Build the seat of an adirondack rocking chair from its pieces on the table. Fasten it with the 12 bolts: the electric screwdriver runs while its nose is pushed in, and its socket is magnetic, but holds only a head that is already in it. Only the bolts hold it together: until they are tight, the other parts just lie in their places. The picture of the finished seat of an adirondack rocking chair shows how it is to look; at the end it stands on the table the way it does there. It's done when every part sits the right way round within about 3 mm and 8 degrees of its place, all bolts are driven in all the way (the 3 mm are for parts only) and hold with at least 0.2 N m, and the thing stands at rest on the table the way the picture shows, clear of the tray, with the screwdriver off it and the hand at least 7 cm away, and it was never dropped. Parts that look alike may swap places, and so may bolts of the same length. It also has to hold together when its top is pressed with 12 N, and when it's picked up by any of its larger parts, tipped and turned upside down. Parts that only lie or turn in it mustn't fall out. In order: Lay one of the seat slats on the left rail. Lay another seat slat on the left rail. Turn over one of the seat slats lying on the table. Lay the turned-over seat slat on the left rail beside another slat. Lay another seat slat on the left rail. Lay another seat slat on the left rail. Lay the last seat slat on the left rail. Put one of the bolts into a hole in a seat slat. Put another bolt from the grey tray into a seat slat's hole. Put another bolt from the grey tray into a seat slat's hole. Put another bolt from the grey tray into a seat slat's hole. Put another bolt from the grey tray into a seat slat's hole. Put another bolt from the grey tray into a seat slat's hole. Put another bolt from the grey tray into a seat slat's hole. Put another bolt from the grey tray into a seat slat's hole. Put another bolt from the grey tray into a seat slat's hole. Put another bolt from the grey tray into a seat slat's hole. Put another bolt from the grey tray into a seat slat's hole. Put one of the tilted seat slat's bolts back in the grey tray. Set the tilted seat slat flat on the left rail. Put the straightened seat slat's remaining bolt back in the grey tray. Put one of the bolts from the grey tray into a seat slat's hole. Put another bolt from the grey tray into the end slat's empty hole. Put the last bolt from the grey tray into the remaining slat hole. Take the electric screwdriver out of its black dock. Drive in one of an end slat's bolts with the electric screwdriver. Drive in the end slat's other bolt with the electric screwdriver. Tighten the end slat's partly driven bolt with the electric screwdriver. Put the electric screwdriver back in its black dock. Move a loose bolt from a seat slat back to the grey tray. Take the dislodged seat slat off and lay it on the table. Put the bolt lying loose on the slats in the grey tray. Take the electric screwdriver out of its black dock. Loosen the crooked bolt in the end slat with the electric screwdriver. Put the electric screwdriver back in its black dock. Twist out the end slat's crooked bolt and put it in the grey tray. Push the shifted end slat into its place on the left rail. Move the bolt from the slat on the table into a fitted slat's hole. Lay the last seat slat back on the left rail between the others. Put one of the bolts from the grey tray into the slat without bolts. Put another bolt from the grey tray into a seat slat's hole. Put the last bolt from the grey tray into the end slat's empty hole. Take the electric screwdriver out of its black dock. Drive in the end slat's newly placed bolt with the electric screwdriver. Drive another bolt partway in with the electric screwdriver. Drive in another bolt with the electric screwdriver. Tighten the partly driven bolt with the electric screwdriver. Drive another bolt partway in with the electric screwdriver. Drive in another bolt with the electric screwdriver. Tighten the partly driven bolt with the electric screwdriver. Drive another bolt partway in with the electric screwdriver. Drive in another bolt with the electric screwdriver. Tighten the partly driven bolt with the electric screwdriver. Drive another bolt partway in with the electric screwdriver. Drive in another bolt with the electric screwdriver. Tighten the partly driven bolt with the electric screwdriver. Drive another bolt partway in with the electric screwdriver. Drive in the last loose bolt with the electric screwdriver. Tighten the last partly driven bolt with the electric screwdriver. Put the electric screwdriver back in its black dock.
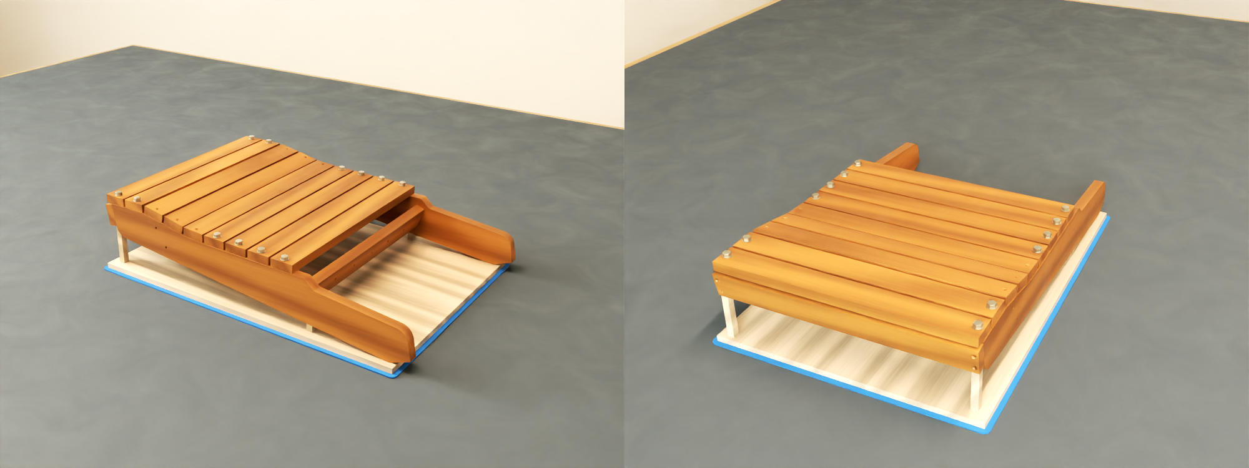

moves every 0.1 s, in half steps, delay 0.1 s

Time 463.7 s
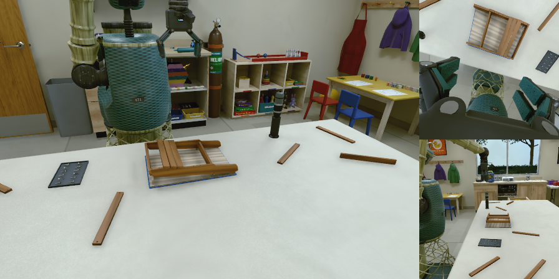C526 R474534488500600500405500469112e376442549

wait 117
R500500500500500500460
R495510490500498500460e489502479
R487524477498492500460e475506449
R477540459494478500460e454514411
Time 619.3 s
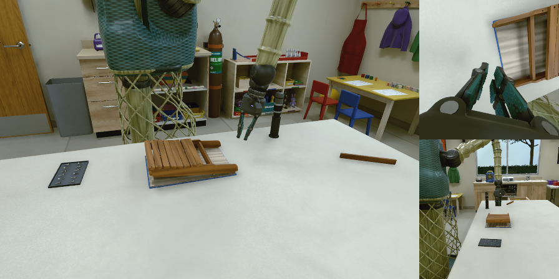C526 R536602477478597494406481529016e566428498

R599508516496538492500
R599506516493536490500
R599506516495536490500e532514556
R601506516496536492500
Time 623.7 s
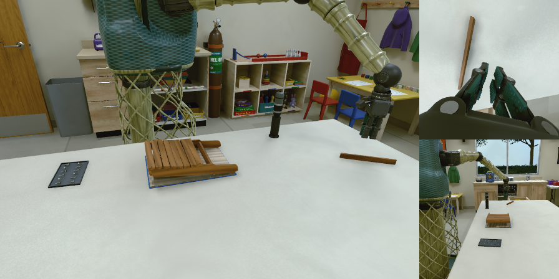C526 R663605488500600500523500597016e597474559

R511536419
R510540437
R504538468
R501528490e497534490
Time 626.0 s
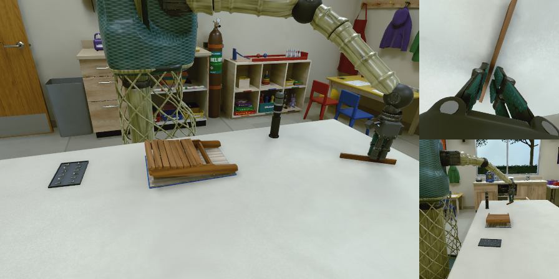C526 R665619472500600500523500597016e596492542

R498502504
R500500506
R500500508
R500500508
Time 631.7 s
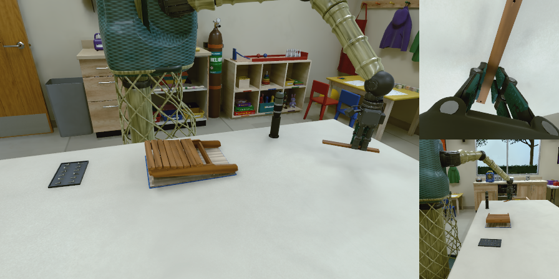C526 R642608472498600499535501594020e596471549

R393488491496520506500e497468508
R395490488498520506500
R393492489496522506500
R393492489497520508500
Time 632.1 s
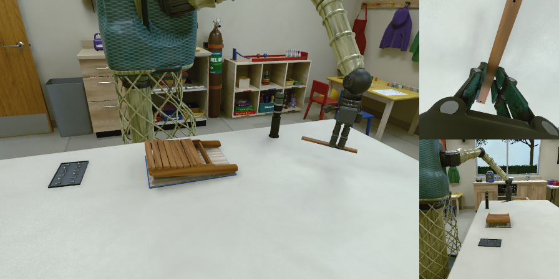C526 R620606470494600498548505587020e595462550

R393492489497520508500e496480494
R393490489496520506500
R393490489496520506500e495482486
R393490489496520506500
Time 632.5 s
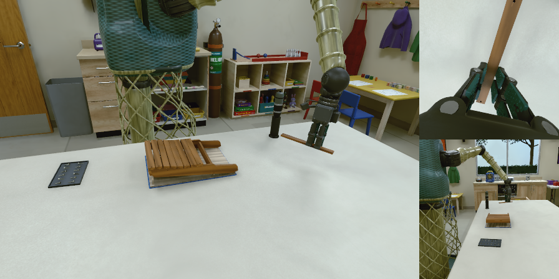C526 R597605468489599496561510579020e593456548

R395490488496520506500
R395490488494520504500e493486476
R395492490494520504500
R395492490494520506500
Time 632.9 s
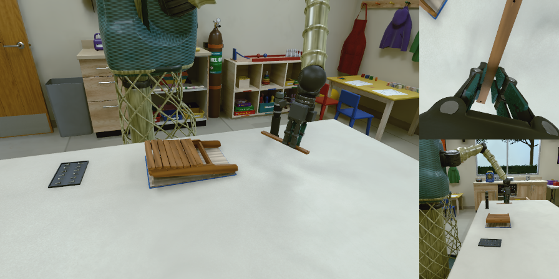C526 R574603465485599495572514568020e592452542

R395490490494520506500
R393490491494520506500
R395490490494520504500e487490455
R395490490494518504500
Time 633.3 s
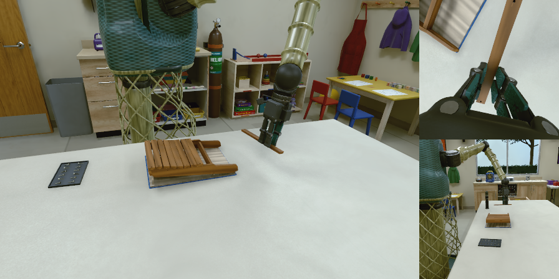C526 R552601463481598494580519556020e589448534

R395490492494518504500
R395490490494520504500e483496445
R395492490494520506500
R395490492494520506500
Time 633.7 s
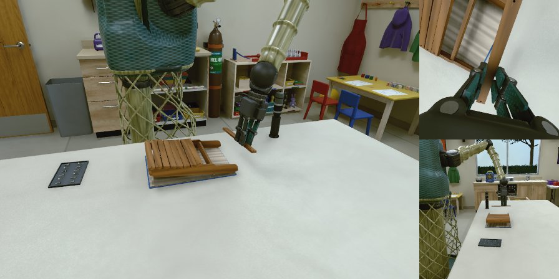C526 R529599461477597493587523543020e585446521

R395492492494518504500e483510445
R395494490494516502500
R407508490494510502500
R433530492496506502500e500558462
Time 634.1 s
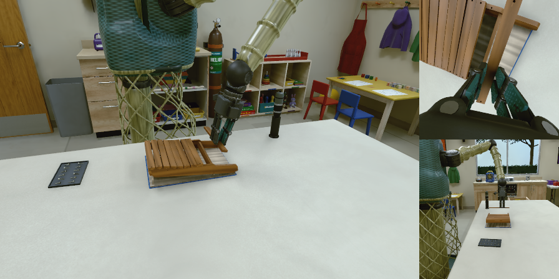C526 R509598459474596492591527532020e581448509

R460542494
R482540497
R496528500
hold
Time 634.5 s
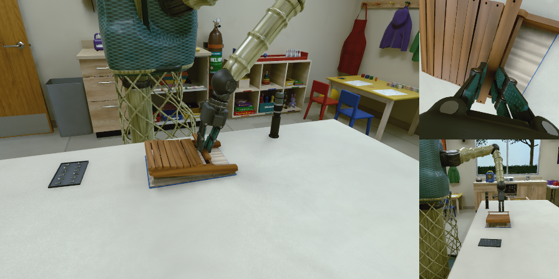C526 R496605458472596491592529527020e581460502

R498500502
hold
hold
hold
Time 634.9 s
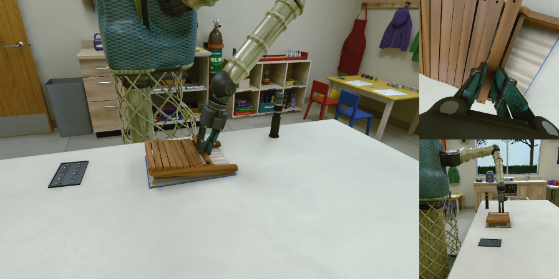C526 R496607458472596491592529527020e581461502

hold
hold
hold
hold
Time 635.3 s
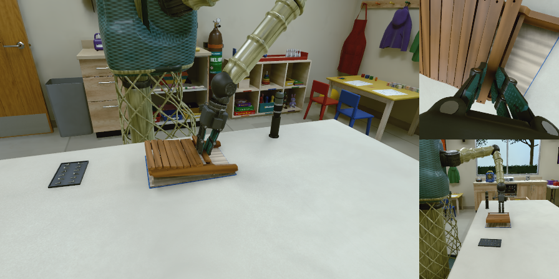C526 R496607458472596491592529527020e581461502

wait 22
R500500502
R498506500500500504500
R498510500498500506500
R498508500
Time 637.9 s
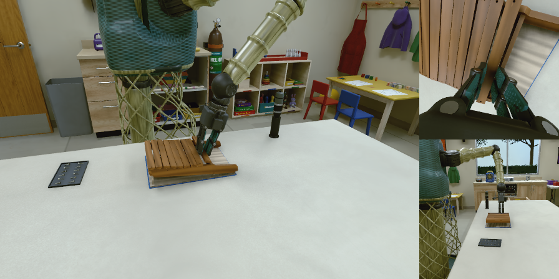C526 R496608458471595491591530527020e581461501

R498504500
hold
hold
hold
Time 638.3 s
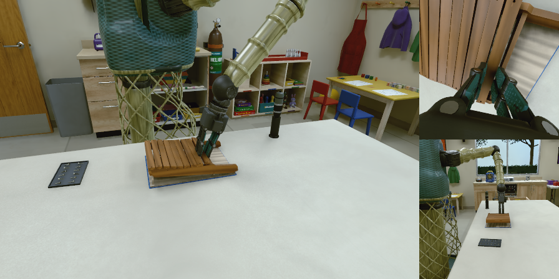C526 R496609457470595491591532527020e581463501

hold
hold
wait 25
R498500502500500500514
R498500502500500500507
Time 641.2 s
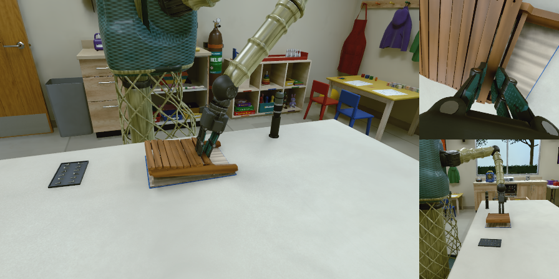C526 R496609457470595491591532527021e581463502

hold
R500498500
hold
hold
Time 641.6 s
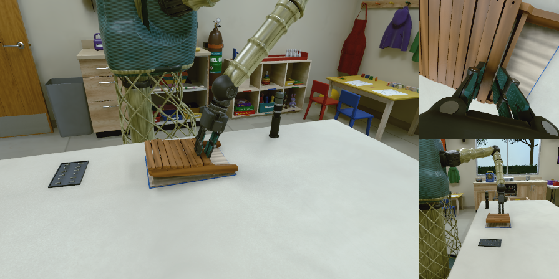C526 R496609457470595491591532527028e581463501

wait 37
R500496502
R500482502
R500464502e499468512
R500446502
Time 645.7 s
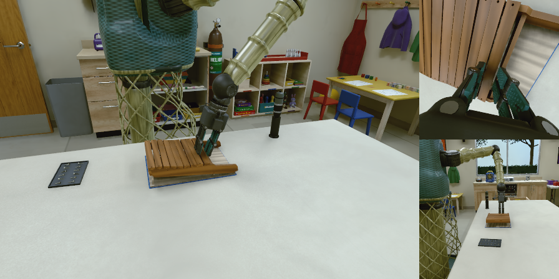C526 R496607457470595491591532527028e581461502

R498440502
R498448502e497454516
R498464500
R500482500
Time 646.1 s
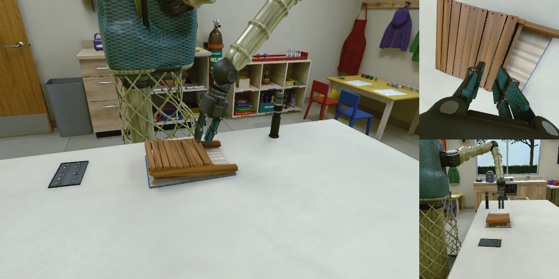C526 R496595458470595491591531527028e580451505

hold
hold
hold
hold
B499500498
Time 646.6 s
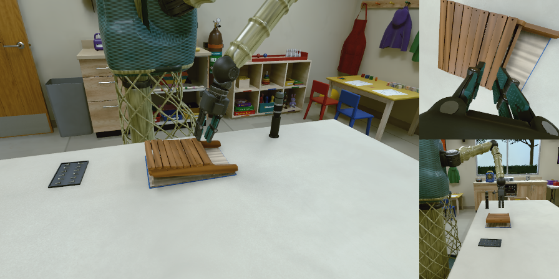C526 R496594458470595491591532527028e580449506

R492500497500502500500 B491500490
R473500490500506500500 B479500475
R445500479500510500500 B467501460
R426500475500512498500e477522449 B457502447
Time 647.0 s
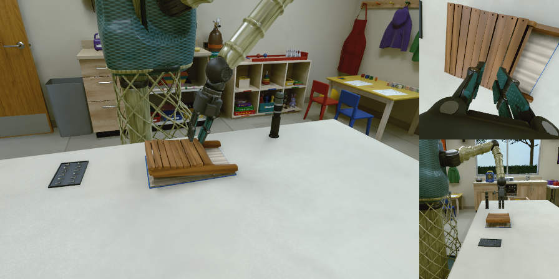C526 R485594454468595492592533522028e571450498

R429498480500512498500 B448503438
R441496488500510498500 B443504432
R456496497500508500500 B441504430
R472496504 B442504432
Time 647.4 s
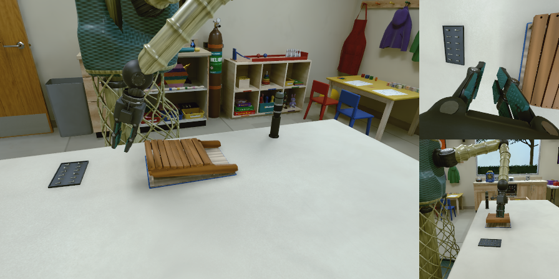C526 R421594439468595501595532497028e521454461

R495494508498500500500 B447503438
R517494513498498500500e510504507 B453502446
R537494516498494500500 B463502458
R551492519498492502500 B475501471
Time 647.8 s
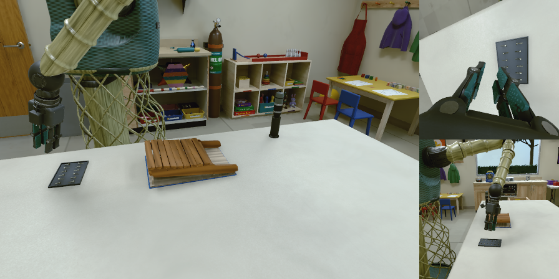C526 R365595439470595508593531478028e470454443

R567490516498490502500 B489500488
R581494515498488502500
R573496514498488502500
R539498514
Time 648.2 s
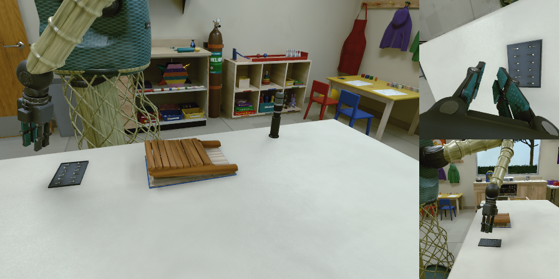C526 R360594440469595507593531479028e466449449

R511502511500498498500
R502508506
R504512496
R503516488504498498500
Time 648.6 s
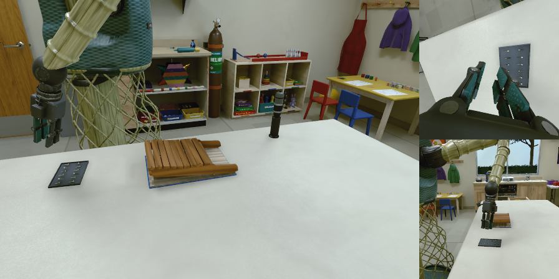C526 R368592443468595504593532483028e469448452

hold
R495518476
hold
hold
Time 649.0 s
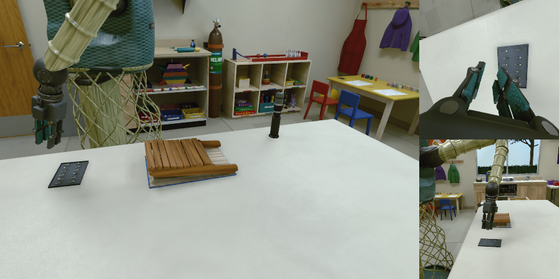C526 R368594442469595505594531484028e465449448

hold
R503492518500492502485
R509498517504472504500
R515504511510454503500
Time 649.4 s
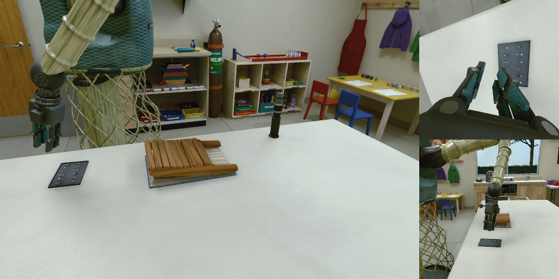C526 R369595440469595506594532485028e467448450

R514506505514444505500
R510508501516440507500e543560521
R508512498518438507500
R510516493520438507500
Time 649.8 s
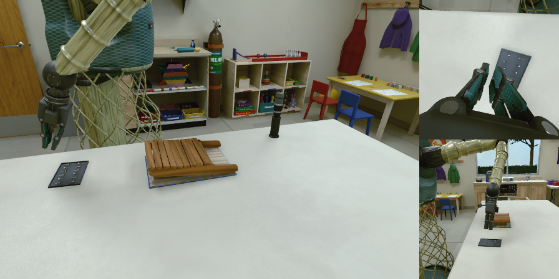C526 R372595442463593501590535526013e479457457

R509518487523440509500e551570543
R507516486523442509500
R510510493523440509500
R512504503521440511500
